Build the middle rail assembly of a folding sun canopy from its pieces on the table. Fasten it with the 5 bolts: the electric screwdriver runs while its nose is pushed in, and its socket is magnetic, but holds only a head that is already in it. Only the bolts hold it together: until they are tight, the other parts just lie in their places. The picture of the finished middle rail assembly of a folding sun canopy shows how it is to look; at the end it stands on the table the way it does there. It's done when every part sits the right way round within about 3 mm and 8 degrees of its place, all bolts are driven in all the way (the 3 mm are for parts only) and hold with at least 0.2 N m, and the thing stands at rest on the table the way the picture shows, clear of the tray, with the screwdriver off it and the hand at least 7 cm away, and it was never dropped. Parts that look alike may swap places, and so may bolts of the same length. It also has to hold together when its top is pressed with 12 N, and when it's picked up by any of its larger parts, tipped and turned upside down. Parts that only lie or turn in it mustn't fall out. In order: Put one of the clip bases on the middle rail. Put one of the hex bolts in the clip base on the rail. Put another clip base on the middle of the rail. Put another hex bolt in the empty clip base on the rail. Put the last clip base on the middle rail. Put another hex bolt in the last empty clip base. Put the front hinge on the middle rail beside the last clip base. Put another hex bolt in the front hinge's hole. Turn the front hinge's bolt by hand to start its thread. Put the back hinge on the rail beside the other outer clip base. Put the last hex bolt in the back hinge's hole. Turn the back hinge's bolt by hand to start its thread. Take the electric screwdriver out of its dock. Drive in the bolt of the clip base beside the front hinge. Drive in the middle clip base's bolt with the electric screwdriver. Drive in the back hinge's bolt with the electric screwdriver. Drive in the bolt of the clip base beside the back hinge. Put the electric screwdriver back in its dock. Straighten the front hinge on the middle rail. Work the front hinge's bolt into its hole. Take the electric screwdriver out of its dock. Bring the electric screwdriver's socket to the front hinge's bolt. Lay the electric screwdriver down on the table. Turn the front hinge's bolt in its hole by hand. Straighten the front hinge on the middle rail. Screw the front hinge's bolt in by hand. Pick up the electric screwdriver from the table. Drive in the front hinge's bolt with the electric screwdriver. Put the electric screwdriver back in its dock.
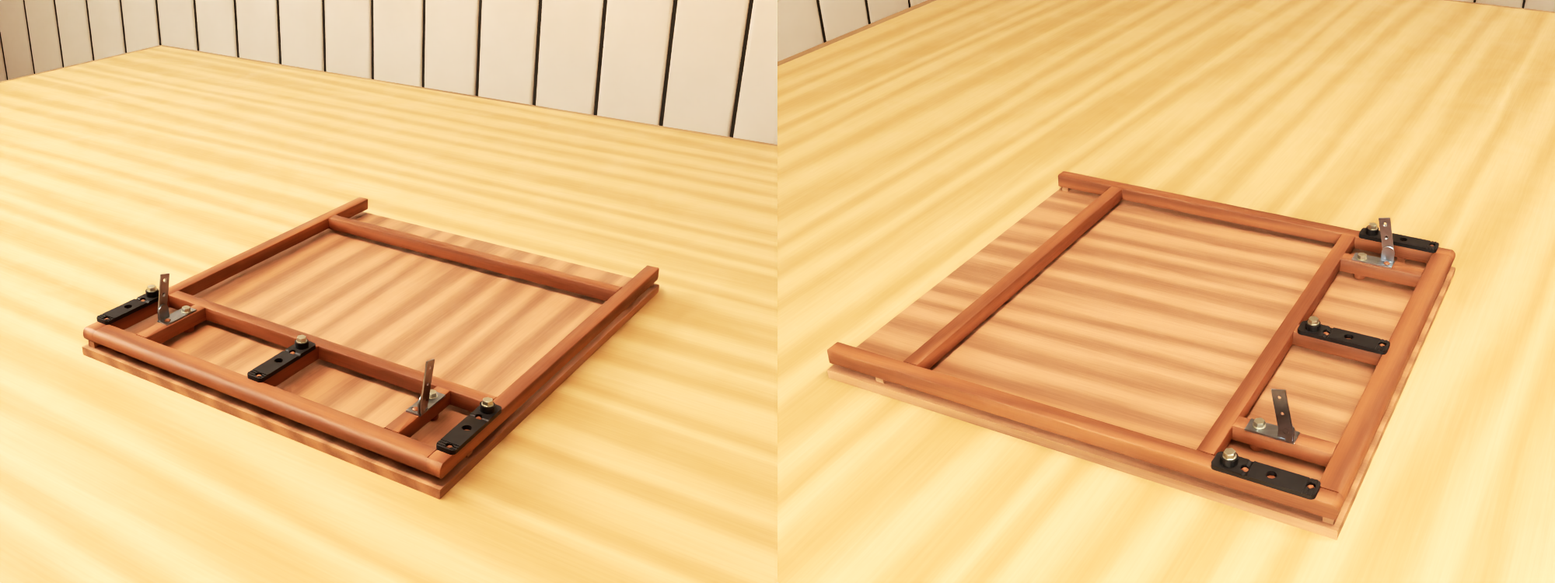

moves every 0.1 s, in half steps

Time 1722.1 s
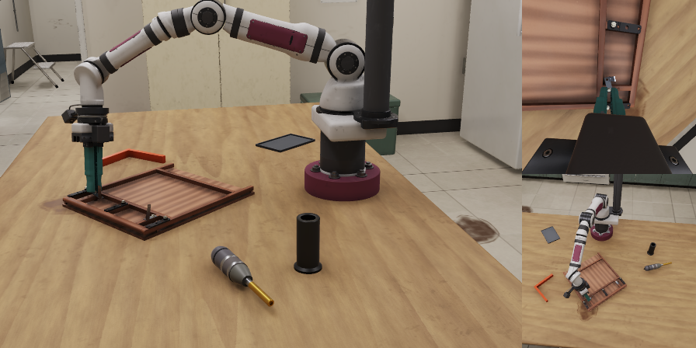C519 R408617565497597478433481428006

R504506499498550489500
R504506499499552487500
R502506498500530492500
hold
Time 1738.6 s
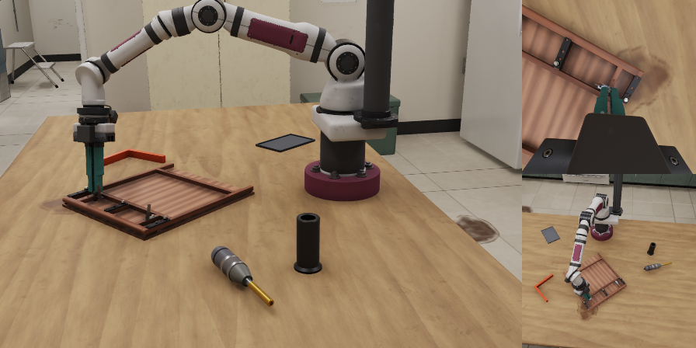C519 R410617565497597478405504531005

R501528494500496500500
R501528494500496500500
R501528494500496500500
hold
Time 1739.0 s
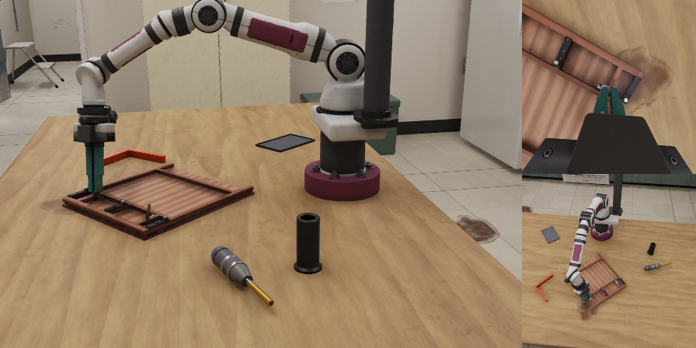C519 R410617565497597477405504530005

R503528495502496500500
R503528495502494500500
hold
R503528495500496500500
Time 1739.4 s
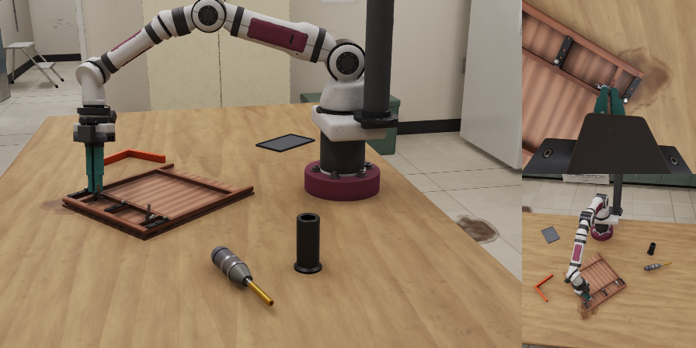C519 R410617565497597478404503528005

R503528495500496500500
hold
R503528495500496500500
hold
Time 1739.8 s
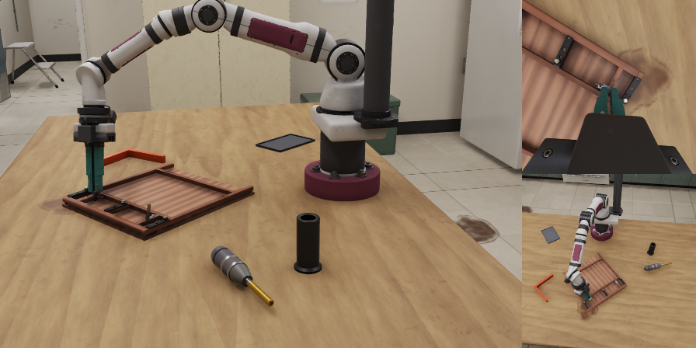C519 R410617565497597477404503527005

R503528495500494500500
hold
hold
R503528495502496500500
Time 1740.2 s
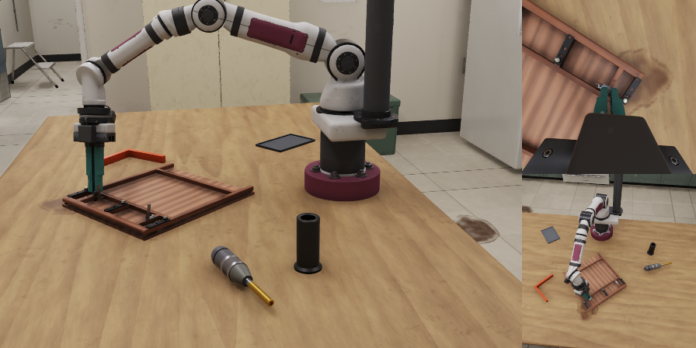C519 R410617565497597477403503526005

hold
R501528494500496500500
hold
R501526494500494500500
